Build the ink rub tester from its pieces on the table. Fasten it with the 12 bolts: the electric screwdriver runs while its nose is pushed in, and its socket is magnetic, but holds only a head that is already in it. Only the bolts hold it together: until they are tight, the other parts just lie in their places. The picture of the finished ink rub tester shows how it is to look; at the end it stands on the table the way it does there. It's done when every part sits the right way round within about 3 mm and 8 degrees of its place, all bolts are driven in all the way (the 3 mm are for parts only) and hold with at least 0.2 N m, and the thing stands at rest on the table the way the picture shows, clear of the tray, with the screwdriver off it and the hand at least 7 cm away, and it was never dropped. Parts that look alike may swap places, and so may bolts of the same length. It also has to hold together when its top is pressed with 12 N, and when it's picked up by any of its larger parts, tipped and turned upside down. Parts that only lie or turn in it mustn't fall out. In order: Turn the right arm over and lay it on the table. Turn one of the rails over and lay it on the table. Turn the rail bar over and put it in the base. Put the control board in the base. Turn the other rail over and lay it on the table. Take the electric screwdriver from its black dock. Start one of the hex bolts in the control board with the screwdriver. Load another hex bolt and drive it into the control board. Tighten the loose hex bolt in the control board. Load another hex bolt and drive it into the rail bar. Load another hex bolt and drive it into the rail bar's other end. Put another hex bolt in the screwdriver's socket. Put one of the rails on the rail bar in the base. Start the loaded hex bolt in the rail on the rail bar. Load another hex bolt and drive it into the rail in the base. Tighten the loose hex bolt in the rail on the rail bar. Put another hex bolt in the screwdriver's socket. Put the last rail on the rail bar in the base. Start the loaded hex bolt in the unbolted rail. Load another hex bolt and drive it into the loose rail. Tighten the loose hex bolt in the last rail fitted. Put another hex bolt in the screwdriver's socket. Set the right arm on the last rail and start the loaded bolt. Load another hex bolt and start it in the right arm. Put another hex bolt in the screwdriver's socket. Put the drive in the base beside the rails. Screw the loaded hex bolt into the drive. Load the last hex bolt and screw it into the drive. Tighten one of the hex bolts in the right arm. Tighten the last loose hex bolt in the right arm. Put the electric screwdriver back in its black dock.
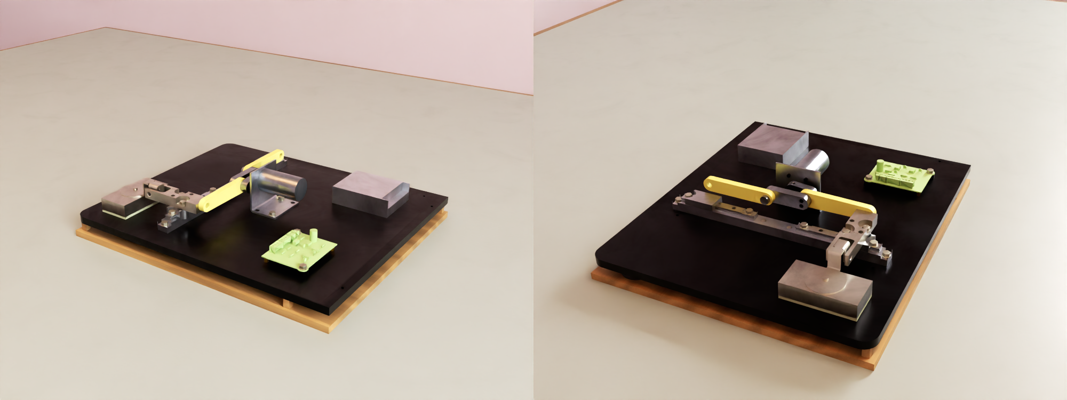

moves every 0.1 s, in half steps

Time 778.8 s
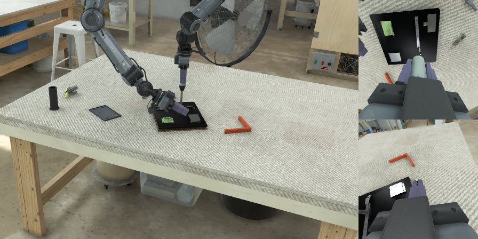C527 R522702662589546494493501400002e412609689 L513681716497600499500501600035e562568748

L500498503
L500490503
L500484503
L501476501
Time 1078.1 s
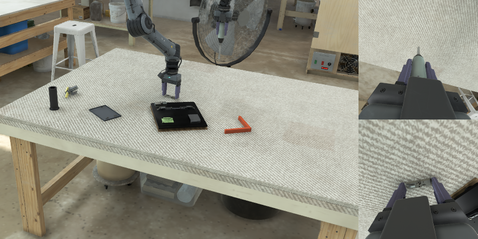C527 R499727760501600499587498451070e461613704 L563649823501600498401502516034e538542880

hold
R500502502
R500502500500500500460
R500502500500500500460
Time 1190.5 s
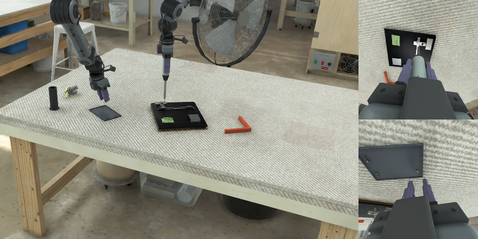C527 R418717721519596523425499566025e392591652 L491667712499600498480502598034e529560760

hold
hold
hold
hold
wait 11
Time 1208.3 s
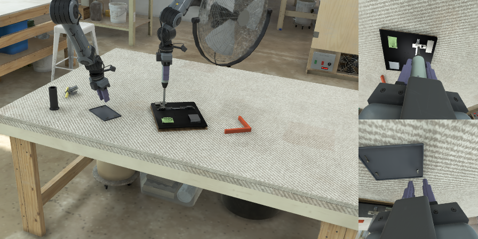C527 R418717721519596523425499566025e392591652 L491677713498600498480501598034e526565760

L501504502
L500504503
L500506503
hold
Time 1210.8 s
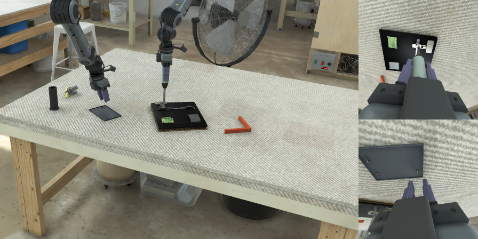C527 R418717721519596523425499566025e392591652 L491678713498600498480502598034e526566760

L501496502
L501490502
L500482500
L502466499
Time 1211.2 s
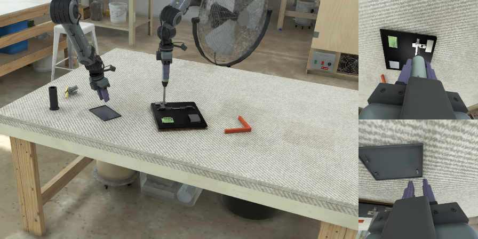C527 R418717721519596523425499566025e392591652 L491675713499600498480502598034e526564760

L502452499
L500454500
L498466501
L498482501e503484498
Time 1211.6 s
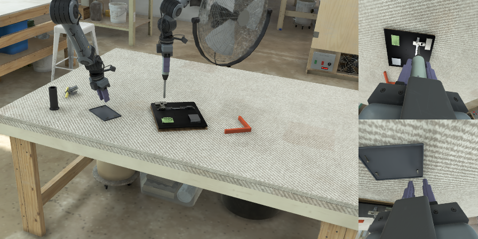C527 R418717721519596523425499566025e392591652 L491666713499600498480502598034e529560761

hold
hold
hold
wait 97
R500500500500498500493
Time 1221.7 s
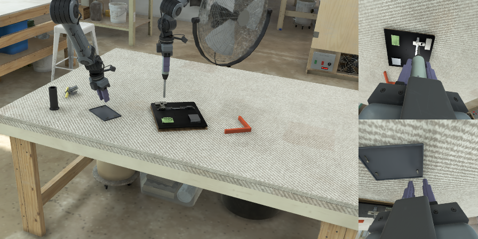C527 R418717721519596523425499566025e392591652 L491666713499600498480502598034e529559760

R500504500502498499500
R502512499505498496484
R499522498508498494500
R500530500510498493500
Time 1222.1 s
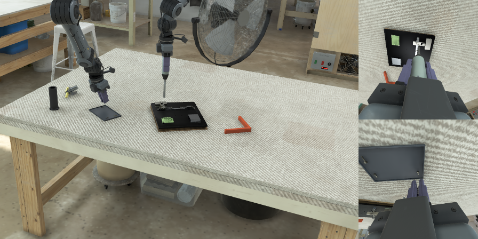C527 R418720721521594527424498565008e392592653 L491666713499600498480502598034e529559760

R500528500507500492500
R500520500
R500510500
hold
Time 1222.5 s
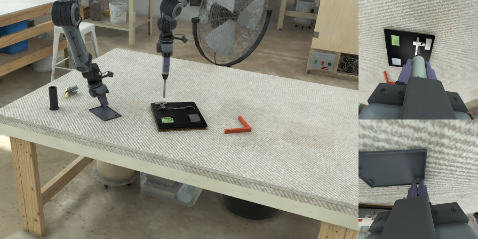C527 R418724721524593529424499565008e392595655 L491666713499600498480502598034e529559760

hold
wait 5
R500502500
R497504500
R497504500
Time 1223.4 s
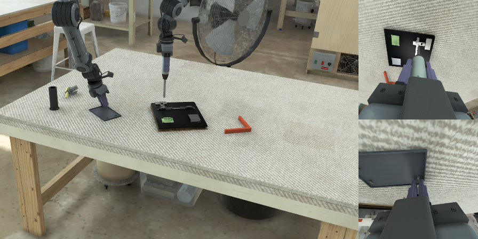C527 R418725721524593529424499565008e392595656 L491666713499600498480502598034e529559760

R498506501
R500506500
R500506500
hold
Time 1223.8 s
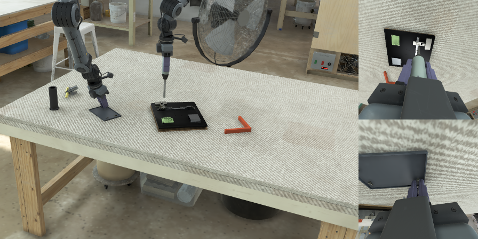C527 R418726721524593529424499565007e392595656 L491666713499600498480502598034e529559760

R500504500501498502493
hold
R500504500500500500500
hold
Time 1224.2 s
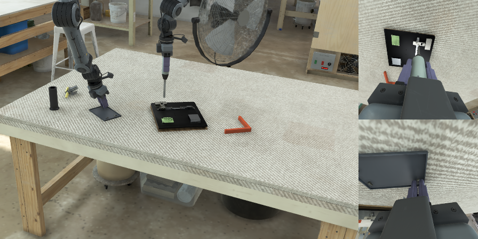C527 R418726721523593530424498565008e392595656 L491666713499600498480502598034e529559760

hold
hold
hold
hold
hold
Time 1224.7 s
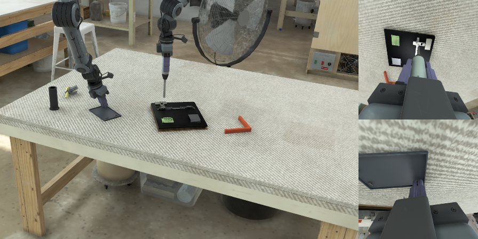C527 R418726721523593530424498565002e392595656 L491666713499600498480502598034e529559760

hold
hold
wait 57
R500500503
R500490503
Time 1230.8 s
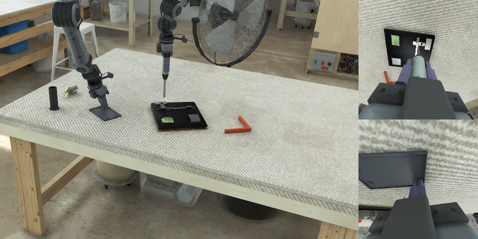C527 R418725721523593530424498565002e392595656 L491666713499600498480502598034e529559760

R501474502
R504458499503504500500
R512456499510514503500
R523468498519526509500
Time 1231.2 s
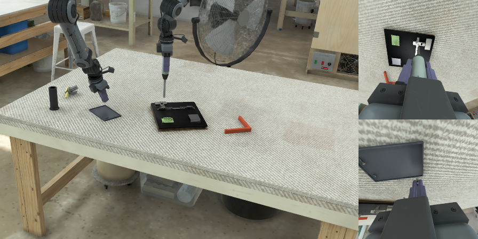C527 R420717721524591533429493570002e390591652 L491666713498600498480502598034e529559760

R535480497527536513500e476490491
R541486495529542513500
R538488492531544515500
R540488490531544515500
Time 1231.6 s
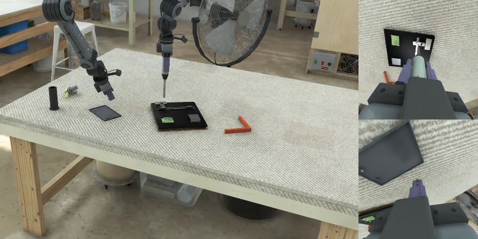C527 R429713720527585545456470585002e386589650 L491666713499600498480502598034e529559760

R538490492531544515500
R538490494532544514500 L500498500
R541488495532544514500
R543488491531544515500
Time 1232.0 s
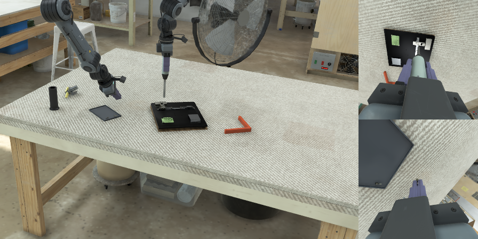C527 R438710718535577554490446583002e385589651 L491666713499600498480502598034e529559760

R543490491531544515500
R541488492531544515500
R541486492529544513500
R542486489529546513500
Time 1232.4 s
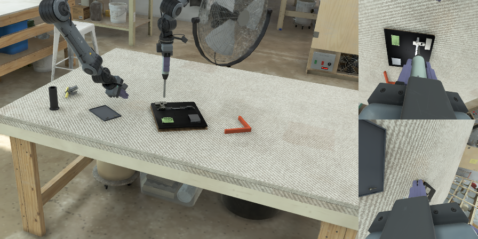C527 R448707716546568557523429566002e382591653 L491666713499600498480502598034e529559760

R543488491532544514500
R547488490532544514500
R553488491532544514500
R553490491532542516500
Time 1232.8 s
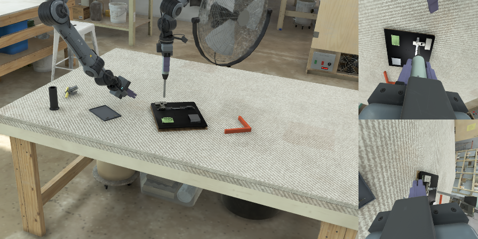C527 R459705713558559556549420534002e380594656 L491666713499600498480502598034e529559760

R553490491533542515500
R556490489533544515500
R555492490533542515500 L500494500
R556492489533542515500 L500484500
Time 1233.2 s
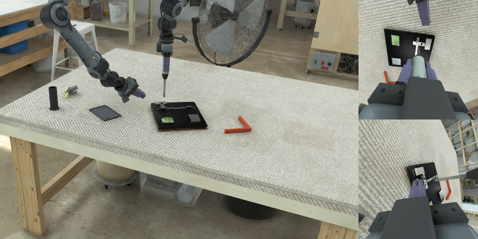C527 R471703710568553550564423495002e380599661 L491665713499600498480502598034e529558760

R559492489533542515500 L502470499
R560494491535542514500 L502456499500498500500
R560498491535542514500 L509448496500492500500
R561496492535540514500 L522454489500478500500
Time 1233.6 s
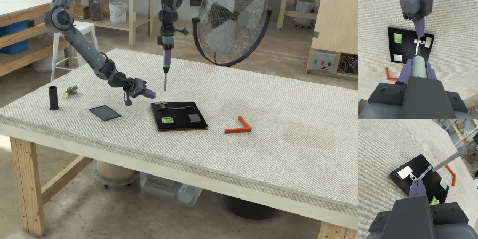C527 R484702708577549540563437455002e381604668 L492656712499600498475502597034e532554761

R563496491535540514500 L535464484500466500500
R562496489535542514500 L549472479500454500500
R562496489535542514500 L558476475500448500500e510490510
R565496490535540514500 L561480478500446500500
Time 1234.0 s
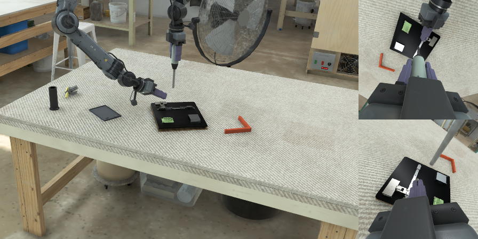C527 R498702705583548528549461422002e385609676 L502650707499600498443502582034e534551764

R563498488535540514500 L559480479499446498500
R563500488536540516500 L551482482500452500500
R558500487533538515500 L539484486500462500500
R552498487529536513500 L527488490500476500500
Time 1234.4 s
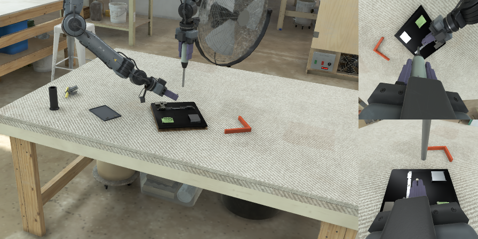C527 R511702702584551516526489404002e392613685 L512647703500600497419502559034e536551765

R540500490524530509500 L515492494500486500500
R528500494516518505500
R518500497508510504500
hold
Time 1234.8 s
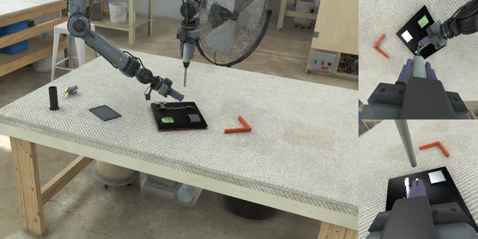C527 R516702701584554511513500401002e396615690 L514646702500600497417502555034e536551765

R501498502501502502500
hold
hold
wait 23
R502498499
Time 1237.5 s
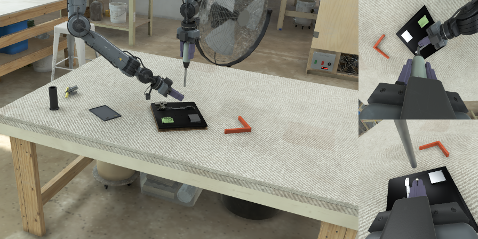C527 R516702701583554511513501401002e396615690 L514646702500600498417502555034e536551765

R500490497500506500500
R502480496500512500500e484502502
R499466498500520500500
R499458498499526498500
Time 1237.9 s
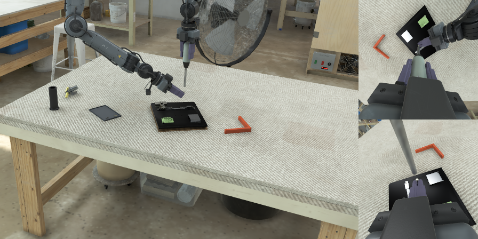C527 R516696700584554502501501400002e392615691 L514646702500600497417502555034e536551765

R498466501500522500500
R501476502500514500500
R503484498499508498500 L502498499
R502492499
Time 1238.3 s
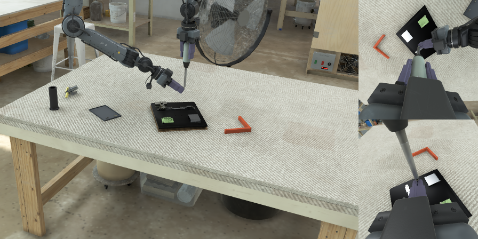C527 R516691700584554493492500400002e389616695 L514646702500600498417502555034e536551765

R501496502
R501498502
R498498501
hold
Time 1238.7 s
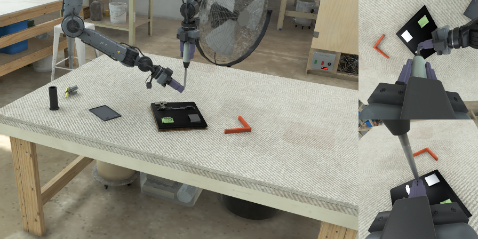C527 R516691700584554493492500400002e388616695 L514647702500600498417502555034e536551765

R500500497
R503498498500498500500
R502496499500490500500
R500496500500486500500
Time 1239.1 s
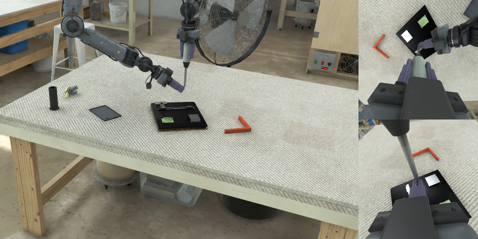C527 R516691700584554497496500400002e388616693 L514646702500600497417502555034e536551765

R502496499500500500500
R502496503500516500500
R499498506500524500500
R500496503499520498500
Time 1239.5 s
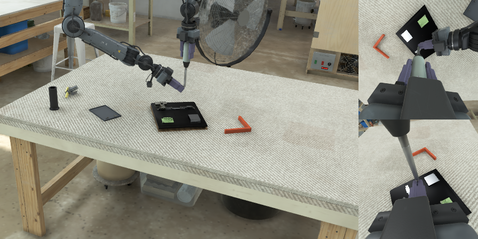C527 R516690701583554488485500401002e388617697 L514646702500600498417501555034e536551765

R502496499499504498500
R502496499500492500500
R500496497502492499500
R500496500500496497500
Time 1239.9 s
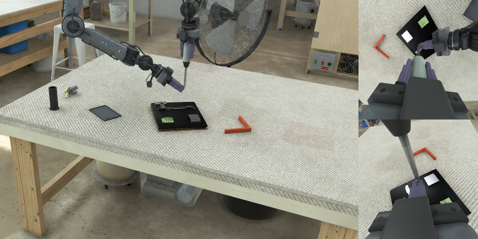C527 R516690700583554490488500401002e388617697 L514646702500600497417502555034e536551766

R501498502
hold
hold
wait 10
R500502500
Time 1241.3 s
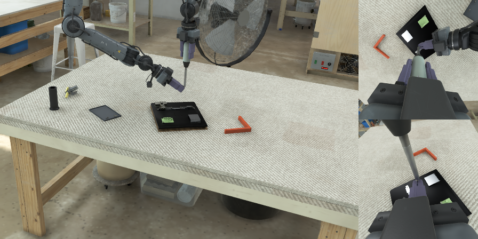C527 R516690700584554490489500401002e388617697 L514646702500600497417502555034e536551765

R499506498
R499504498
hold
R499500498
R498500497
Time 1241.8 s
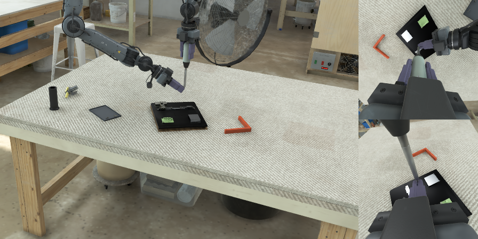C527 R516691700584554490489500401002e388617697 L514647702500600498417501555034e536551765

R500500497
R504498499
R504498502
R501496502500498500500
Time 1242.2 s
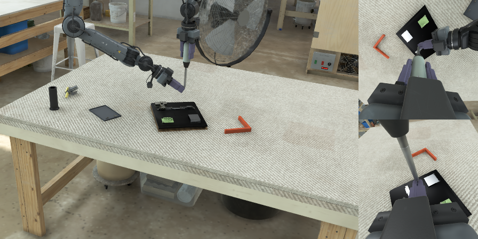C527 R517691700584554490489500401002e389617697 L514646702500600497417502555034e536551765

R497496500500488500500
R498496497500486500500
R499498496500504500500
R501498502500520500500
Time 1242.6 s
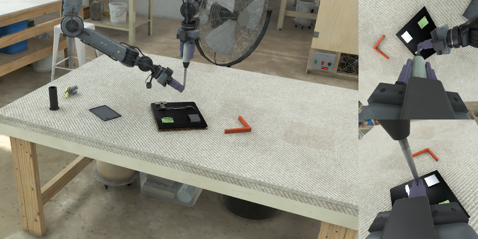C527 R516690699584554494492500400002e388616695 L513646702500600497417501555034e536551766

R498500504500524500500
R497498500500518500500
R499498496500502500500
R500500497499490498500
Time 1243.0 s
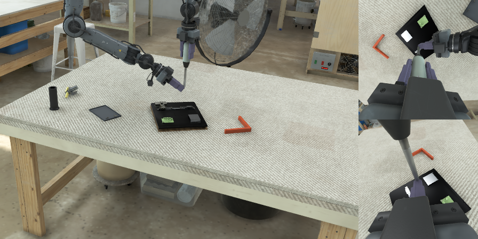C527 R516690700583554485482500402000e388617700 L514646702500600498417501555034e535551765

hold
R501500502
hold
hold
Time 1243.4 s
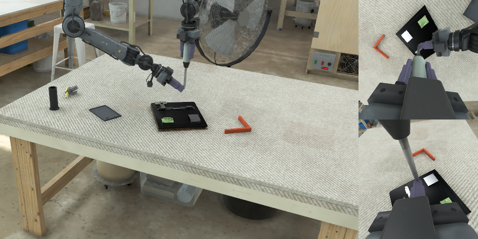C527 R516690700583554487485500401000e388617699 L514646702500600497417501555034e536551766

hold
hold
hold
hold
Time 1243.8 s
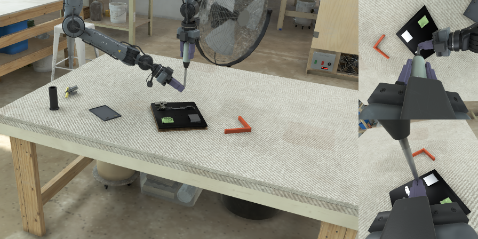C527 R516690700583554487485500401001e388617699 L514646702500600497417502555034e536551766

hold
hold
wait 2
L500498500502494499500
L500498500502482499500
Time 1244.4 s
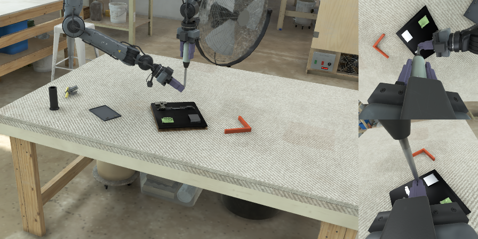C527 R516690700583554487485500401002e388617699 L513646702500600498415502552034e536551765

L500498500500470500500e500498500
L500498500500464500500e499490496
L500498500502464499500e499488496
L500500500500464500500
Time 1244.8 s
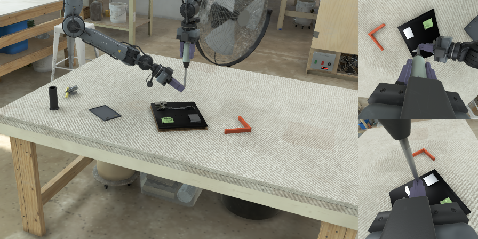C527 R516690700583554487485500401001e388617699 L513647701501600498404502528034e536550765

L500498503500468500500
L501498502500482500500
hold
hold
hold
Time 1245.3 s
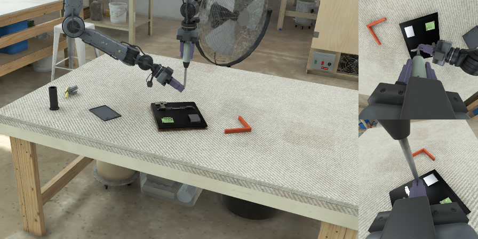C527 R516690700583554487485500401002e388617698 L513646701501600497401501517034e536551766

hold
hold
hold
hold
hold
hold
hold
L500498500
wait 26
R500500500500500500514
R500500500500500500509
hold
hold
